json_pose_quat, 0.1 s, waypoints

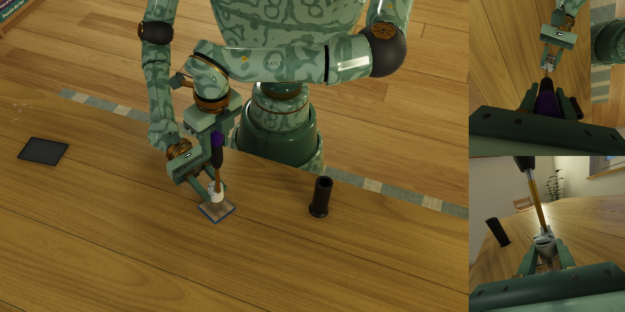R 471 -17 64, 49 86 -14, 87 -50 0, 35. L 481 -2 246, 1 -1 -100, -90 44 -1, 35. Base. Camera 1075 285 989, -60 -25 -76, -37 93 -1
{"right": {"position": [0.471, -0.017, 0.064], "rotation": [0.329, -0.653, -0.380, -0.567], "gripper": 0.035}, "left": {"position": [0.481, -0.002, 0.246], "rotation": [0.001, -0.529, 0.848, -0.004], "gripper": 0.035}, "base": [0.000, 0.000, 0.000]}

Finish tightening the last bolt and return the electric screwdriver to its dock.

{"right": {"position": [0.472, -0.018, 0.064], "rotation": [0.328, -0.655, -0.377, -0.567], "gripper": 0.033}, "left": {"rotation": [-0.002, -0.529, 0.849, -0.005], "gripper": 0.025}}
